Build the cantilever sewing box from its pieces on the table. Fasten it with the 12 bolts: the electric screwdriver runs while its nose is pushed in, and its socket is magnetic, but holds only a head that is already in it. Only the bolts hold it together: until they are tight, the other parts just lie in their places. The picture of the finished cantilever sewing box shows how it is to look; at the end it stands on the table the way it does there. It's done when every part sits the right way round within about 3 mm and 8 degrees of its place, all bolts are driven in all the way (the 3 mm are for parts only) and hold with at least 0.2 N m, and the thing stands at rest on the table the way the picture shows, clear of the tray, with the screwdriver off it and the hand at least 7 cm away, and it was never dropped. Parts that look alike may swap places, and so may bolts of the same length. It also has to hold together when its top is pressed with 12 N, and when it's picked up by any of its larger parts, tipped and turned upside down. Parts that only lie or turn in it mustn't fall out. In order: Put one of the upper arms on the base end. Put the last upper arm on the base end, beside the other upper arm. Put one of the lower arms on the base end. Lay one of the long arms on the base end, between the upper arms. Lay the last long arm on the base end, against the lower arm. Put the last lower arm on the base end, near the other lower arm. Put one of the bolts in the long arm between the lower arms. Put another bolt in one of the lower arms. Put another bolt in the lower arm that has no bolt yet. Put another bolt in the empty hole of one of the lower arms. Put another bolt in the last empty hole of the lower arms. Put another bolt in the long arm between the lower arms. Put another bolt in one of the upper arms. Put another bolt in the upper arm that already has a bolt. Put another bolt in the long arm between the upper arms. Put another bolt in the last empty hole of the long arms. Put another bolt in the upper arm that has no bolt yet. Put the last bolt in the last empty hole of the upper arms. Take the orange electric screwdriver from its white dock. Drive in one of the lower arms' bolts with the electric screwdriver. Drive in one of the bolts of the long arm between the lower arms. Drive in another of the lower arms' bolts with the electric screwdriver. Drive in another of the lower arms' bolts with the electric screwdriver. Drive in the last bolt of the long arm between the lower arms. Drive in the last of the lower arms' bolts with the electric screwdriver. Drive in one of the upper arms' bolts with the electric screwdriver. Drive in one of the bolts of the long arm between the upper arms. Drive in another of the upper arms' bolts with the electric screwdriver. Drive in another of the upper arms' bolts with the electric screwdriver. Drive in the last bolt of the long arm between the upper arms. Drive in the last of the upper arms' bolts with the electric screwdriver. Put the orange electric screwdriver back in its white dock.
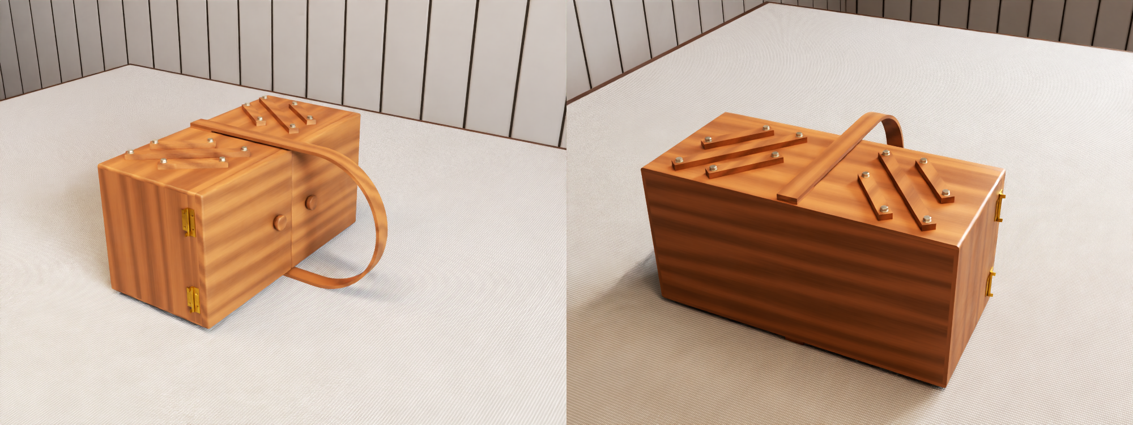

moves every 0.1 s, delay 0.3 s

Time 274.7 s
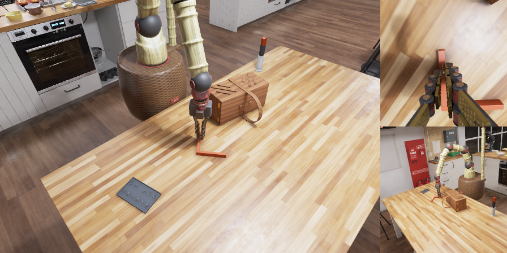C542 R508693455499600500599501485006e481534502

R499501501
R499502502
R499502502
R500501501
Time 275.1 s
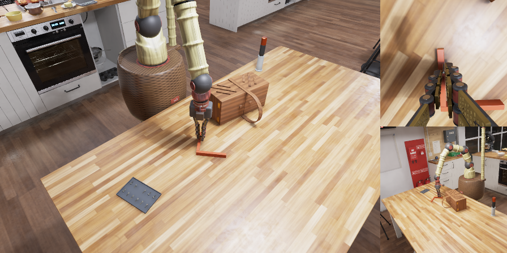C542 R508694455499600500599501485006e481535501

R499501500
R499499501
hold
hold
